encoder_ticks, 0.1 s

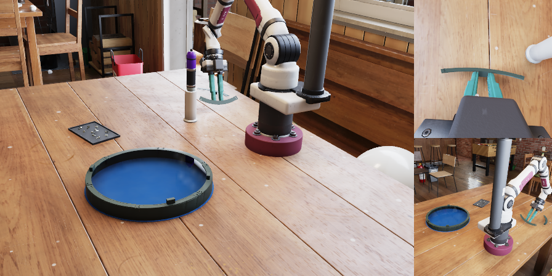R joints 93 51 91 -15 77 156, 5 -337 37, 12 45 -89, 99 -10 8, 17. Camera 787 1018 585, -44 -80 -41, -88 47 3
3107,2628,3086,1874,2920,3824,17

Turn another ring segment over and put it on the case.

3135,2628,3054,1883,3009,3606,12
